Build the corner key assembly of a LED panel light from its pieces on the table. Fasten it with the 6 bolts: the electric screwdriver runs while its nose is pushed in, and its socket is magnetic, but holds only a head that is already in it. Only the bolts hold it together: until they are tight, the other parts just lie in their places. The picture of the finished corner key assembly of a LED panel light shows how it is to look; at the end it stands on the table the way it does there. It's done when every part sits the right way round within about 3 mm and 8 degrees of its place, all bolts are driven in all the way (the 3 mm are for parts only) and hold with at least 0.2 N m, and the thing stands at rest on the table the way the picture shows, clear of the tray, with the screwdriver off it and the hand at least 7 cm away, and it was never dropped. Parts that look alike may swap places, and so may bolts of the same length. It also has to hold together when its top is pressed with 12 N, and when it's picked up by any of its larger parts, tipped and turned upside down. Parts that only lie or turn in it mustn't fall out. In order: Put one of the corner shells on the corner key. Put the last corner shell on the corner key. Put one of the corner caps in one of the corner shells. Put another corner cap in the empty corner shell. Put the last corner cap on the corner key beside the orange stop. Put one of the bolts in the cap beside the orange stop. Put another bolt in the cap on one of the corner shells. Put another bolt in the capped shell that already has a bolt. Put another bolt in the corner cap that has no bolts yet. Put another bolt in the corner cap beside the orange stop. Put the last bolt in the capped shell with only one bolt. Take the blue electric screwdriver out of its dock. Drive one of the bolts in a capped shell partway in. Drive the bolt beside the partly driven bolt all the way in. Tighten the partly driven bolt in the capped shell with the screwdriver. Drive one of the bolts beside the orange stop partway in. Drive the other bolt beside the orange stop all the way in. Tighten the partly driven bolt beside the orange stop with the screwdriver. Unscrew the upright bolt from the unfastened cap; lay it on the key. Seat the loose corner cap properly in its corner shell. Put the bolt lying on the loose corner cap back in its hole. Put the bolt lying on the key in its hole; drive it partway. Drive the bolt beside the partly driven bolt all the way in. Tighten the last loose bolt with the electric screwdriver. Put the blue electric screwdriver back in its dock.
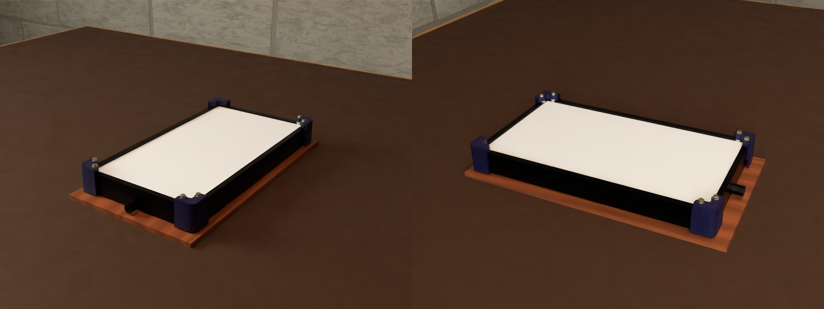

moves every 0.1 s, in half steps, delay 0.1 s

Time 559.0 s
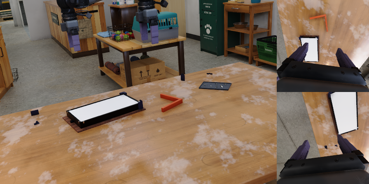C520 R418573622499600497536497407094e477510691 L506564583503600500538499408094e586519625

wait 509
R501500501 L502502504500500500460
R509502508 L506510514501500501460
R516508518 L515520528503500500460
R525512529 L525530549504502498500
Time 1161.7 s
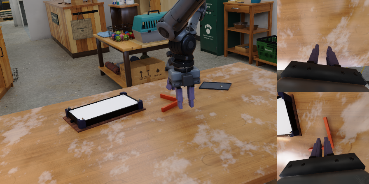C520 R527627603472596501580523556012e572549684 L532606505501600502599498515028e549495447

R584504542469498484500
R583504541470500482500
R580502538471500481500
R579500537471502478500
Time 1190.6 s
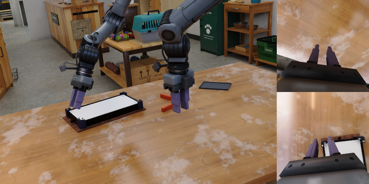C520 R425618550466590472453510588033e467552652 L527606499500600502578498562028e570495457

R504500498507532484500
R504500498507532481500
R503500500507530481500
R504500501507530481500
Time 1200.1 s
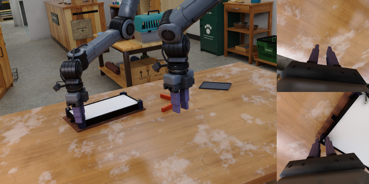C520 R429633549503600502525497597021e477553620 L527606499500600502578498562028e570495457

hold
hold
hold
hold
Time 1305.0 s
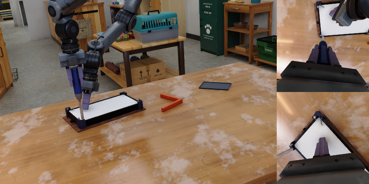C520 R428634581476596486505516599000e479551667 L431593551501600501596498529030e483494512

hold
hold
hold
hold
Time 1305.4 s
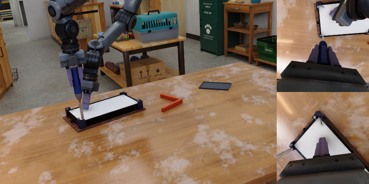C520 R428634581476596486505516599000e479551667 L431593551501600501596498529030e483494512

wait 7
L501502499
L501496499
L500490500
L497484500
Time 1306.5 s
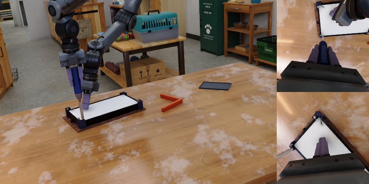C520 R428633581476596486505516599000e479551667 L432592551501600501596499529030e483494512

L494480500
L490490502
L487496505
L486498503
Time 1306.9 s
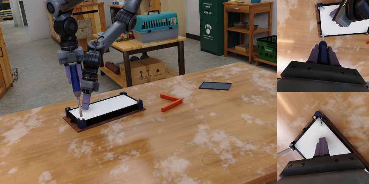C520 R428633581476596486505516599000e479551667 L430590552501600501596499529030e482493513

L489500500
L493500499
L497500500
hold
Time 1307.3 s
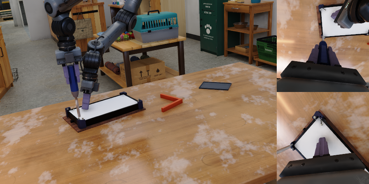C520 R428633581476596486505516599000e479551667 L428590552501600501596499529030e481493514

hold
hold
hold
hold
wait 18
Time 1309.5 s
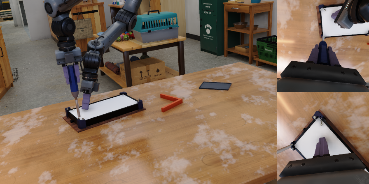C520 R428633581476596486505516599000e479551667 L428591552501600501596499529030e481493514

hold
hold
hold
hold
hold
hold
hold
R499506501
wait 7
L500498500500510500500
L499500499500524500500
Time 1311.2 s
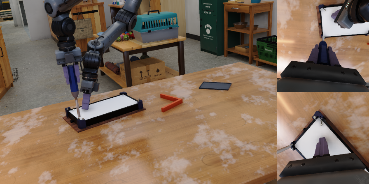C520 R428634581476596486505516599000e479551667 L428591552501600501597499526030e481493514

L496498499500532500500
L497498497500534500500
L499498499500532500500
L500498497500526500500
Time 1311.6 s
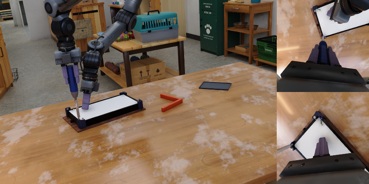C520 R428634581476596486505516599000e479551667 L428591552501600501600499501030e481491515

L501498499500518500500
L500498500500512500500
hold
L499498499500502500500
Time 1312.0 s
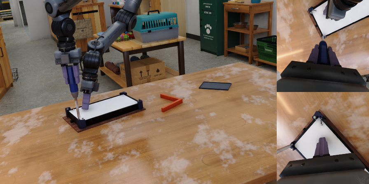C520 R428634581476596486505516599000e479551667 L428591551501600501600499492030e481491514

hold
hold
hold
hold
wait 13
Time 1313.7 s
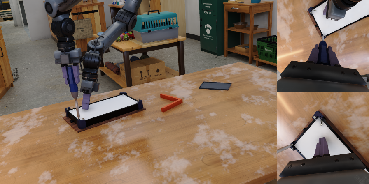C520 R428633581476596486505516599000e479551667 L428591551501600501600499491030e481491514

hold
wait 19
L499500501
L497502503
hold
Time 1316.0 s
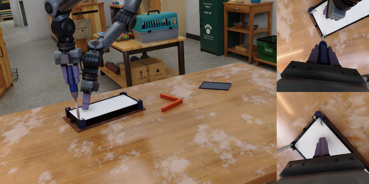C520 R428633581476596486505516599000e479551667 L428591551501600501600499491030e481491515

L497500500
L499500499
L500502500
hold
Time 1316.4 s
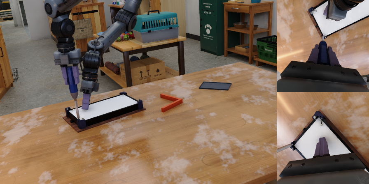C520 R428633581476596486505516599000e479551667 L427592552501600501600499491030e480491515

hold
hold
L500502500
hold
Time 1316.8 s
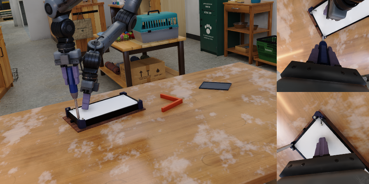C520 R428634581476596486505516599000e479551667 L427592552502600500600498491030e480491515

hold
L501498501
L501498501
hold
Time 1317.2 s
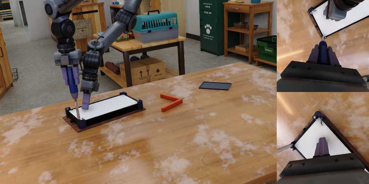C520 R428633581476596486505516599000e479551667 L427592552501600501600499491030e480491515

L500500500
hold
hold
hold
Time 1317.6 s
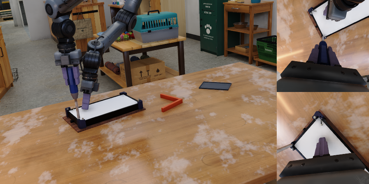C520 R428633581476596486505516599000e479551667 L427592552501600501600499491030e480491515

hold
hold
hold
hold
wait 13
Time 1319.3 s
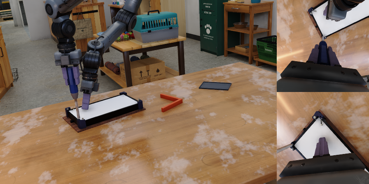C520 R428633581476596486505516599000e479551667 L427592552501600501600499491030e480491515

hold
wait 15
L500500500
L500502500
L500506500
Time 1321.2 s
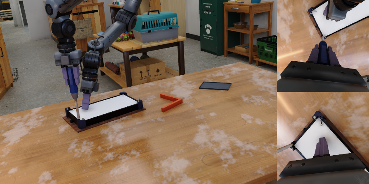C520 R428633581476596486505516599000e479551667 L427592552501600501600499491030e480491515

hold
L501506499
L501506499
hold
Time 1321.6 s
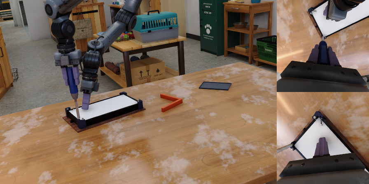C520 R428634581476596486505516599000e479551667 L427593552502600501600499491030e480492515

L501508499
hold
hold
hold
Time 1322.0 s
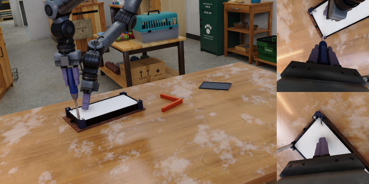C520 R428634581476596486505516599000e479551667 L427593552502600501600498491030e480492516

hold
L503508500
hold
hold
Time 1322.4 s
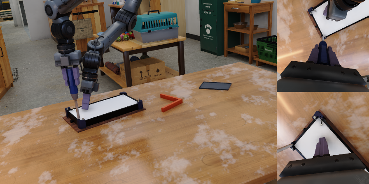C520 R428634581476596486505516599000e479551667 L427593552502600501600499491030e480492516

hold
hold
hold
L501508499
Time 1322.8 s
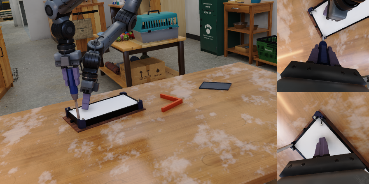C520 R428634581476596486505516599000e479551667 L427593552501600501600499491030e480492516

hold
hold
hold
hold
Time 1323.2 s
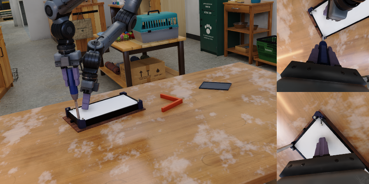C520 R428634581476596486505516599000e479551667 L427593552502600501600498491030e480492516

hold
hold
hold
L503508500
